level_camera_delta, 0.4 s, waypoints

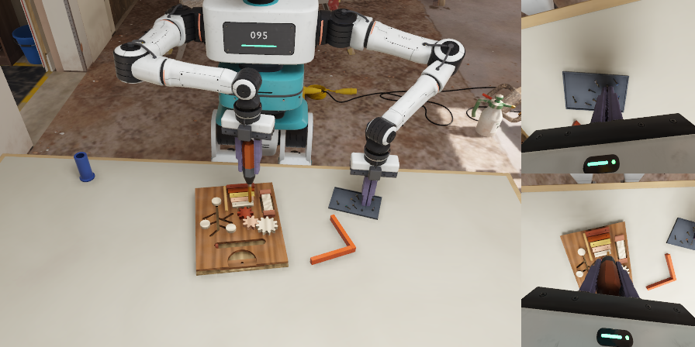R -30 803 945, 0 100 0, 97 0 -23, 33. L 321 960 974, 0 100 0, 99 0 -11, 2. Base. Camera 975, 0 66 75, 100 0 0

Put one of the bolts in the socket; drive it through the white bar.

R499500499500500500490 L501503500500500500503
